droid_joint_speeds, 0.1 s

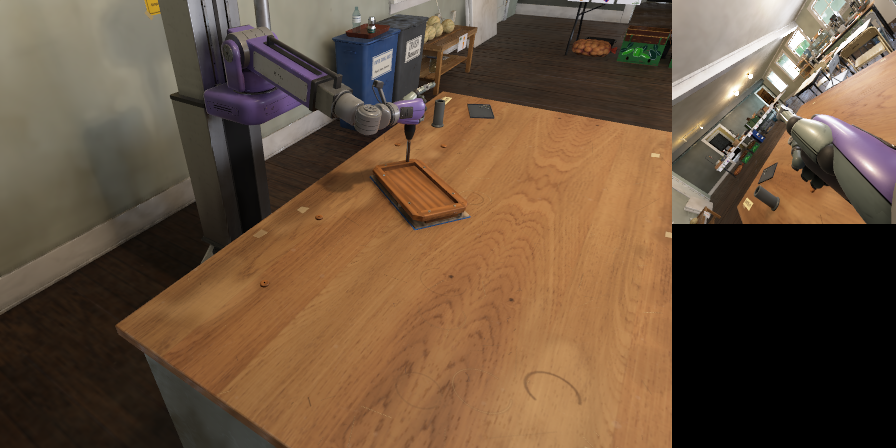R joints 10 78 52 88 -84 -13, 596 132 227, -35 94 -6, 94 35 -1, 0, tips 66 95 79, 22 31 68, 5 31 71, -10 30 73, -28 42 77. Torso joints 595. Base. Camera 1160 -1100 698, -47 67 -58, 82 57 -2

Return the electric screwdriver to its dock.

[0.01, 0.04, -0.009, -0.01, -0.01, 0.04, 1.00, 0.000, 0.000, 0.000, 0.000, 0.000, 0.000, 0.000, 0.000, 0.000, 0.000, 0.000, 0.000, 0.000, 0.000, 0.000, 0.000, 0.000, 0.000, 0.00]
